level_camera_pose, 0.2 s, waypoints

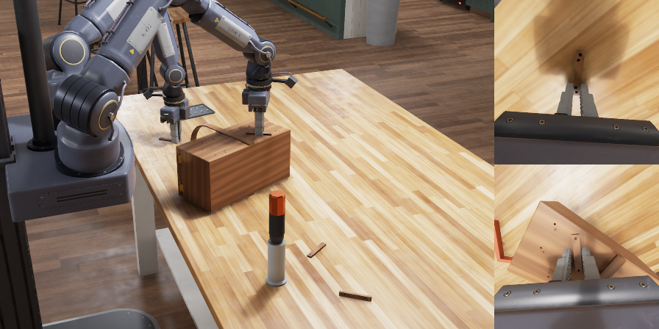R 28 747 1756, 1 100 0, -13 0 -99, 17. L -233 901 2050, 1 100 1, 37 -1 93, 11. Base. Camera 1673, 0 44 90, 100 1 0
R507687689501600500487500401017 L442725763501600501537499593011 B500500500

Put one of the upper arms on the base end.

R507686689501600500487500401024 L442724762501600501537499593000
